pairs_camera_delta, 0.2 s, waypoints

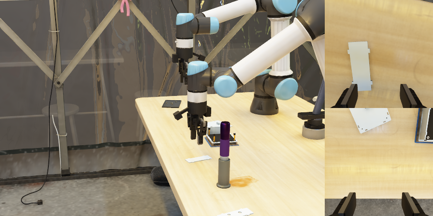R 100 -129 1997, 0 96 27, 17 26 -95, 61. L 135 114 1722, 1 96 28, -36 -26 90, 57. Camera 656, -1 -96 -27

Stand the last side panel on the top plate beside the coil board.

R: position x=+0 y=+0 z=+0 rotation rx=+0.0 ry=+0.0 rz=+0.0 | L: position x=-17 y=+12 z=-30 rotation rx=-0.6 ry=-2.1 rz=-0.5 grip=+4
